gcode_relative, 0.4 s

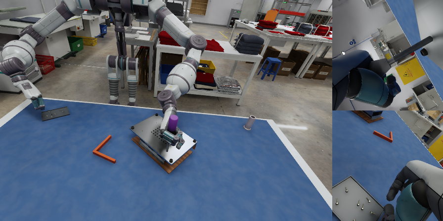R 598 -316 837, 0 0 -100, 62 78 0, 1, tips 24 43 133, 27 73 135, 9 54 92. L 881 509 974, 65 75 -12, -76 65 1, 0, tips 48 -73 130, 29 -47 86, 8 -46 84. Base. Camera 1327 406 1461, -80 2 -60, -5 99 10

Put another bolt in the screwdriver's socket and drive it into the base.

T1 G91 G1 X0.0 Y0.0 Z0.0 A0.0 B0.0 C0.0 S0.8
T2 G91 G1 X-1.8 Y-2.2 Z4.9
